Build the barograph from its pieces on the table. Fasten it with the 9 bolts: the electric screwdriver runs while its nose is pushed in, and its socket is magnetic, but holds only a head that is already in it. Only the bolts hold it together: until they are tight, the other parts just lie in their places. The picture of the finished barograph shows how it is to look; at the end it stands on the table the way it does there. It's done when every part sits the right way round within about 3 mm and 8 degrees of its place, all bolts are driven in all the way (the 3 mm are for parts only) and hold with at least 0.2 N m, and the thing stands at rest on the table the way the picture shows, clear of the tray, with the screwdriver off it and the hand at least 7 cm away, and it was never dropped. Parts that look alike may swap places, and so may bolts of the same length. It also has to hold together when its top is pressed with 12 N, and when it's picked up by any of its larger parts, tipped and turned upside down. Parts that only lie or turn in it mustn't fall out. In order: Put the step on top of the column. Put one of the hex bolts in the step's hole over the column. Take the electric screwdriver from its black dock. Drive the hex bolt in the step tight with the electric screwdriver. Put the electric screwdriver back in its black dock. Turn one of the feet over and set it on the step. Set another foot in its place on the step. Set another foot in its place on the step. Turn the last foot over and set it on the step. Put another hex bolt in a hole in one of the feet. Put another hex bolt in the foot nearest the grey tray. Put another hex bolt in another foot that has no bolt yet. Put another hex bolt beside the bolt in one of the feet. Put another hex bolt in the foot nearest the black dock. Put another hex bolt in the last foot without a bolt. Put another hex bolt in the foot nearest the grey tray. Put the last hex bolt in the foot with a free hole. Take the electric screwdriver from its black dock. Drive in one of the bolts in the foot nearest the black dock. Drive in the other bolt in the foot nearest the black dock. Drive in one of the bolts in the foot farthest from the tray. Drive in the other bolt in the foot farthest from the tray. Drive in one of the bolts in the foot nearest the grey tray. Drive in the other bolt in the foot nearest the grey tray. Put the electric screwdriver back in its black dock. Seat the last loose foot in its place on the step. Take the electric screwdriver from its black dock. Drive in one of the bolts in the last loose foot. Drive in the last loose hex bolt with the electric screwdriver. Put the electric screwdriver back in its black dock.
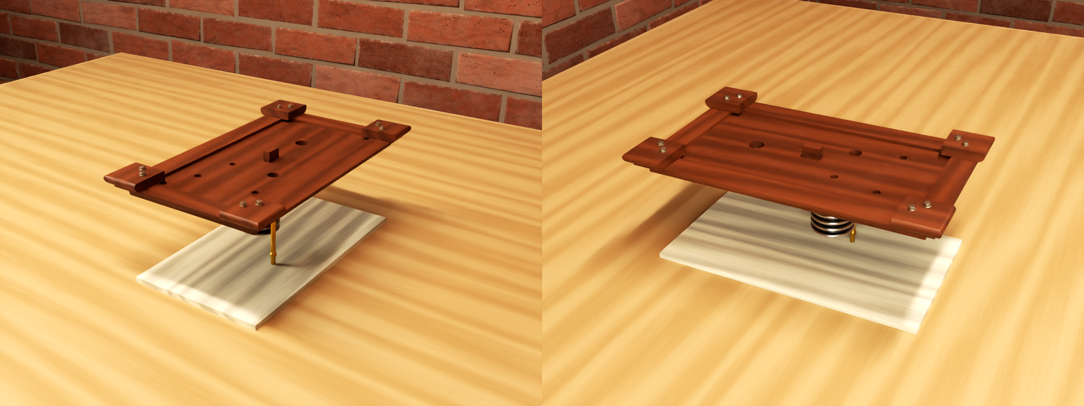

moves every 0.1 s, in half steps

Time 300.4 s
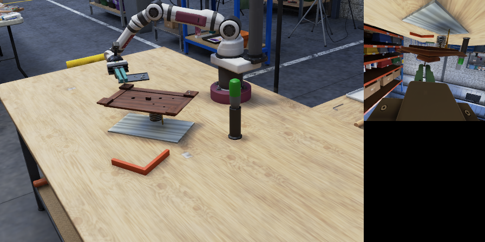C527 R436635595531511406595500532006

R503504501
R503500501
R503498501
hold
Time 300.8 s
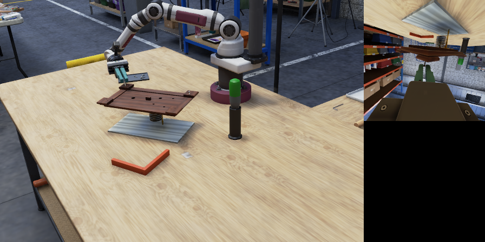C527 R436635595531512406595500532006

hold
R500502500
R500504500
R500504500
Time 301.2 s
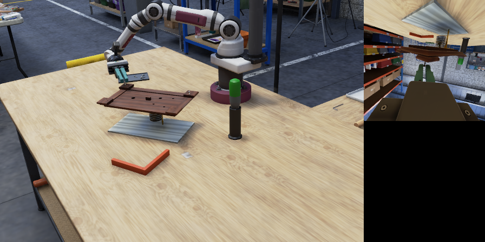C527 R436635595531511406595500532006

hold
hold
R500506500
hold
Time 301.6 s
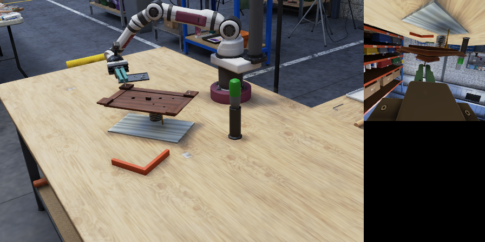C527 R436635595531511406595500532006

hold
hold
hold
hold
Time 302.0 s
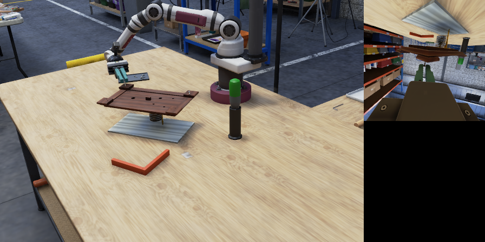C527 R436635595531511406595500532006

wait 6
R500504500
R500498500
R502494499
hold
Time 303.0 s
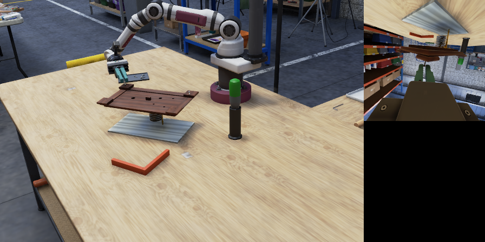C527 R436635595531511406595500532006

R499500498
R499504498
R500506500
R500506500
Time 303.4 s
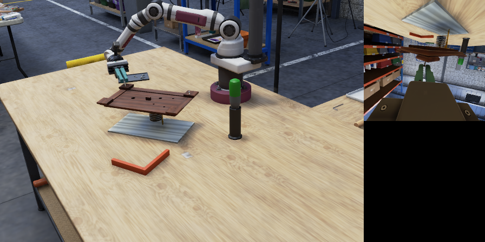C527 R436635595531511406595500532006

R500506500
hold
hold
hold
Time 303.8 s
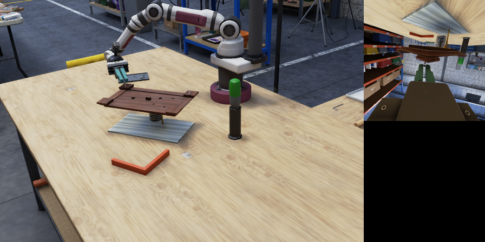C527 R436635595531511406595500532006

hold
hold
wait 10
R500500500
R500496500
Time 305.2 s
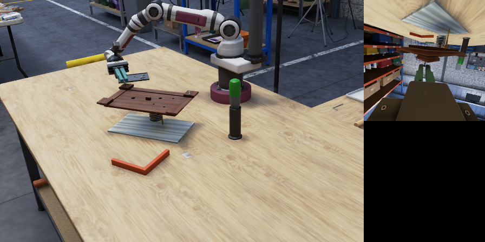C527 R436635595531511406595500532006

hold
R499498503
R499502503
R500504500
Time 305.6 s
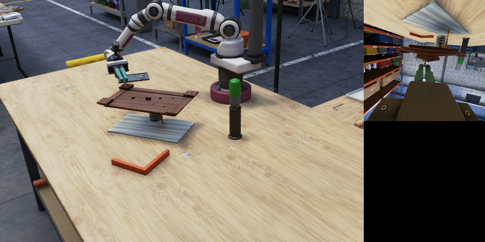C527 R436635595531512406595500532006

R500504500
R498504501
hold
hold
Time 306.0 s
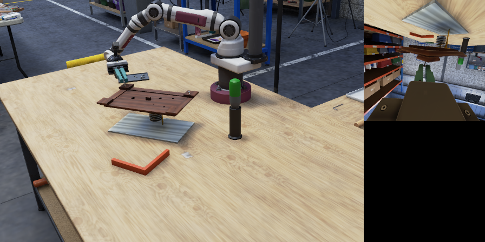C527 R436635595532511406595500532006

hold
hold
hold
hold
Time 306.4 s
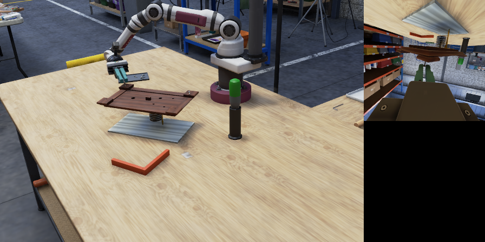C527 R436635595531511406595500532006

hold
hold
hold
hold
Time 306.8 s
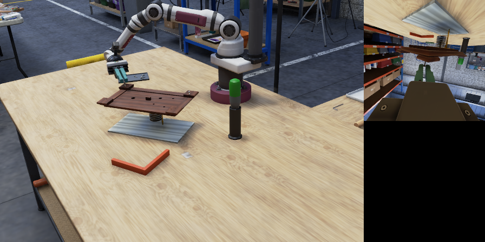C527 R436635595531511406595500532006

hold
hold
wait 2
R500502500
R502498499
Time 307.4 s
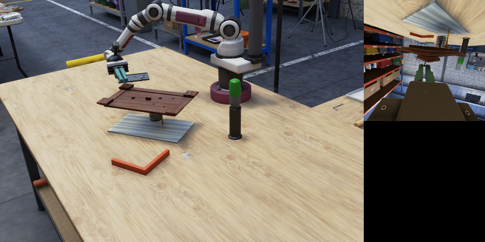C527 R436635595531511406595500532006

R502496499
R502496499
hold
R500502500
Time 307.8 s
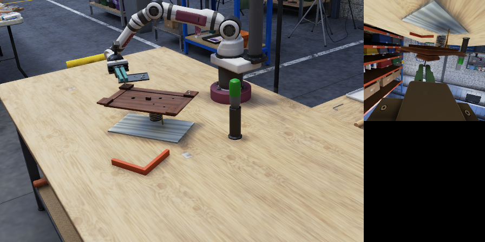C527 R436635595531512406595500532006

R500506500
R500506500
hold
hold
hold
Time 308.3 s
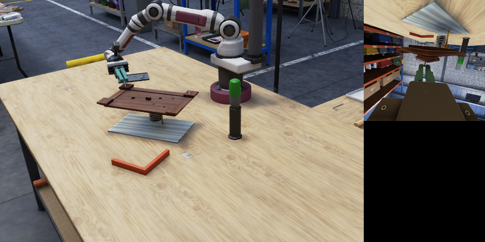C527 R436635595531511406595500532006

hold
hold
hold
hold
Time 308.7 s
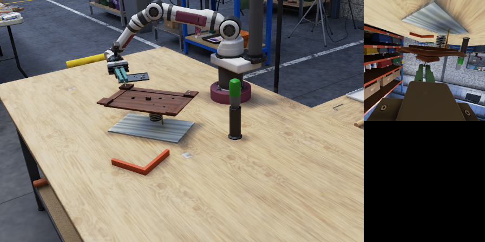C527 R436635595531511406595500532006

hold
hold
hold
hold
hold
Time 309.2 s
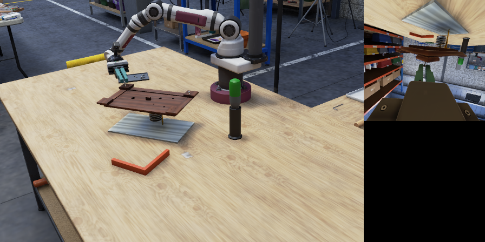C527 R436635595531511406595500532006

hold
hold
R500502500
R500496500
R501494502
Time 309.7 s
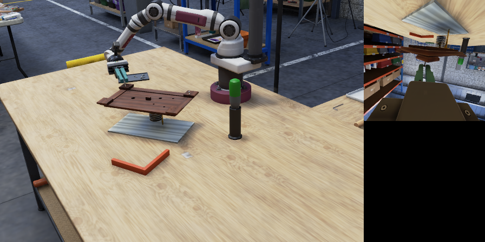C527 R436635595531511406595500532006

R499496503
R498502501
R498504501
R500504500
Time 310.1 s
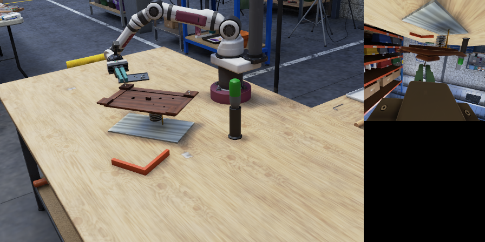C527 R436635595531512406595500532006

R500504500
R500504500
hold
hold
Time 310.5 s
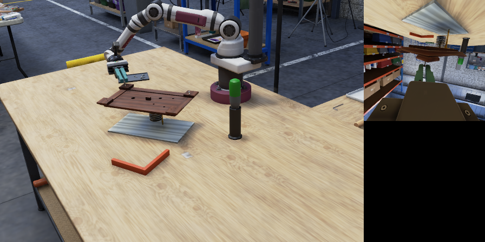C527 R436635595531511406595500532006

hold
hold
hold
hold
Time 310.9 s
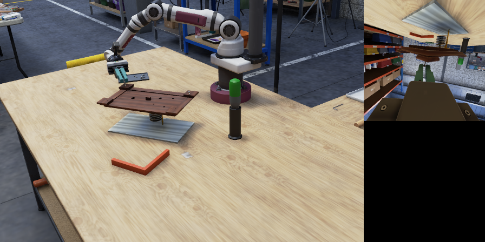C527 R436635595531511406595500532006

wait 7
R500502500
R501498502
R503494501
R502490499
